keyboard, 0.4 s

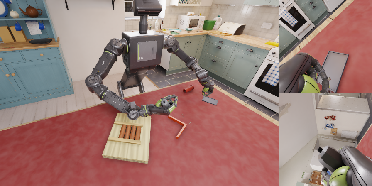R 180 386 515, 67 -55 51, 65 10 -75, 0, tips 16 49 120, 17 60 122, 6 43 78, -10 38 74, -22 35 71. L 565 632 856, -2 100 -6, -96 -4 -28, 0, tips 18 -41 106, 19 -53 108, 7 -44 63, -10 -43 56, -22 -41 51. Base. Camera 681, 2 58 81, 100 -3 0

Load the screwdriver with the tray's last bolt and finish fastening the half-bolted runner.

L> a61 r6 s48 k11 e9 j4
